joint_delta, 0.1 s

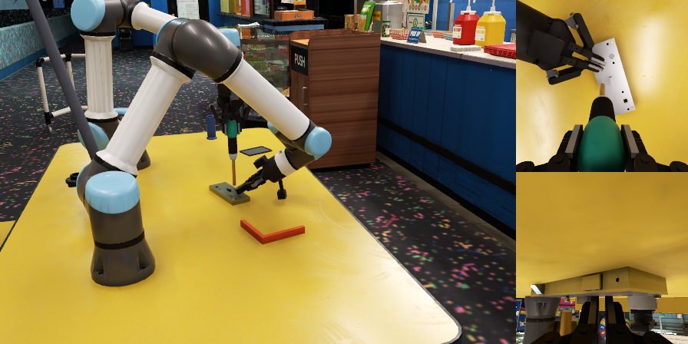R joints 15 35 97 83 56 25, 422 -47 38, -76 37 -54, -44 -90 0, 5. L joints 36 7 101 108 90 -54, 403 3 227, 0 0 -100, -100 0 0, 34. Camera 168 -1567 618, 19 93 -32, 98 -21 -3

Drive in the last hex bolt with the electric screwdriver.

R501501504510501503502 L498502506508500499490
